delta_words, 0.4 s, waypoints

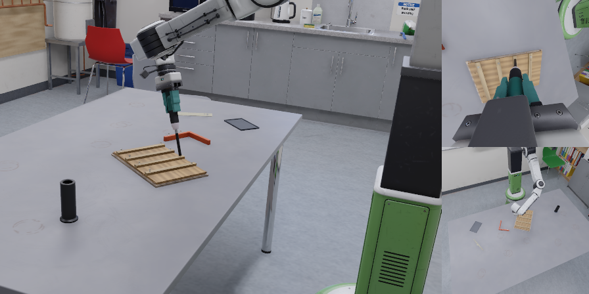R -137 500 1755, 22 93 -30, 64 -37 -67, 31. Base. Camera 682, 2 34 94, 100 -7 0

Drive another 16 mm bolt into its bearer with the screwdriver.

R left 4 up 1 away 6 tipnear 2 tipright 1 close 31 B500500500
